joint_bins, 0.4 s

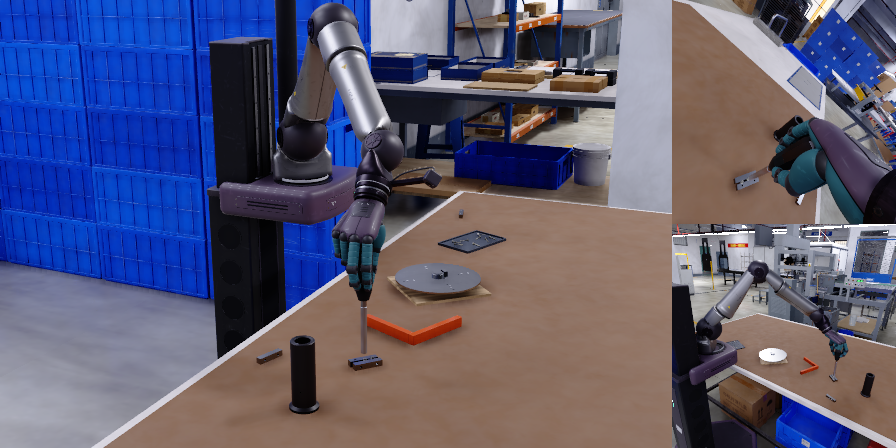R joints 45 42 -2 82 -51 32 79, 451 -509 157, 1 -10 -100, 8 -99 10, 20, tips 16 30 124, 24 63 124, 6 67 124, -10 43 56, -22 42 51. Torso joints 630. Base. Camera 1031 -1799 682, -42 86 -29, 90 44 -1

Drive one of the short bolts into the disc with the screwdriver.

126 130 125 129 126 126 132 14 128 128 128 128 128 128 128 128 128 128 128 128 128 128 128 128 128 128 128
